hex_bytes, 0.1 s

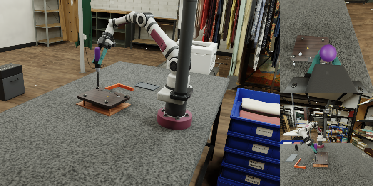R -226 370 1440, -32 82 -47, -82 0 57, 32. Camera 587, 2 36 93, 100 -4 0

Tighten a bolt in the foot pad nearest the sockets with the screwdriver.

7FA7FF80A800800800FFE
